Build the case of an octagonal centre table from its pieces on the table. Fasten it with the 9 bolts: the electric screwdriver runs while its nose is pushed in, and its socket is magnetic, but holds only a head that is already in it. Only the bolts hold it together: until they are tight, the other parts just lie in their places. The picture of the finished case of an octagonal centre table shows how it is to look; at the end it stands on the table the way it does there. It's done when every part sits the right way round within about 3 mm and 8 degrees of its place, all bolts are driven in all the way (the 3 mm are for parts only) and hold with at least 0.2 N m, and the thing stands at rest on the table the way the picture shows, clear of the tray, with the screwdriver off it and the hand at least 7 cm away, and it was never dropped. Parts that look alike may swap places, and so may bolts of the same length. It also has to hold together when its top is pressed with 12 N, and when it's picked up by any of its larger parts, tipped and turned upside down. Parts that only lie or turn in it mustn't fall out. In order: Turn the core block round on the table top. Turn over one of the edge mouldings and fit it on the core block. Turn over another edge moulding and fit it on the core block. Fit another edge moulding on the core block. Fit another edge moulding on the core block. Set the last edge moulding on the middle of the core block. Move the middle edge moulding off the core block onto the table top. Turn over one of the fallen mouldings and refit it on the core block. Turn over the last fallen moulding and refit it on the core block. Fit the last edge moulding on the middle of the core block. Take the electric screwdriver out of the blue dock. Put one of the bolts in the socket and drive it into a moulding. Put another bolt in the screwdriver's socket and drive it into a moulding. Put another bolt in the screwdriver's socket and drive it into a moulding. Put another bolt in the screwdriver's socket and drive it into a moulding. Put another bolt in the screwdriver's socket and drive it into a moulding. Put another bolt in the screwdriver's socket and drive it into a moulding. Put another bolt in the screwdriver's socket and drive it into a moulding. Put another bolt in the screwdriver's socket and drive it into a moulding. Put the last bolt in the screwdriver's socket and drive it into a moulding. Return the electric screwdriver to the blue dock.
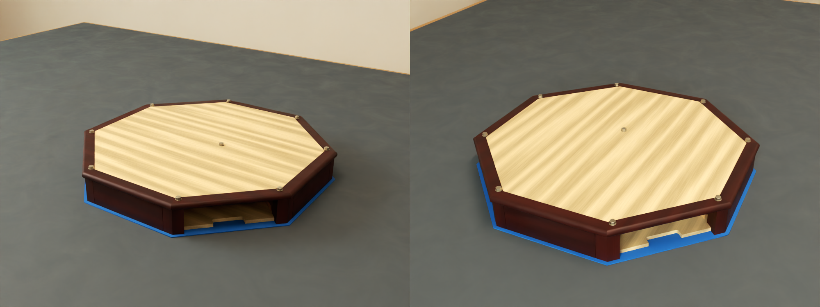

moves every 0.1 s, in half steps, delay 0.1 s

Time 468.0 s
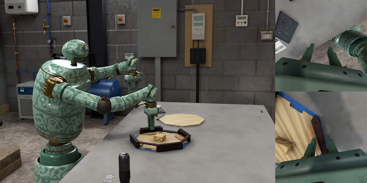C510 R516644714501600501471499596034e452600678 L488611814500600499415499447043e459576877

R498494499
R498486499
R500472500
R500460500
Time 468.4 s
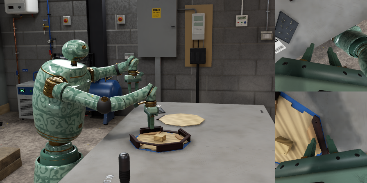C510 R516641713501600501471499596034e452598678 L488611814500600499415499447043e459576877

R500454500
R500454500
R500462500
R497474501
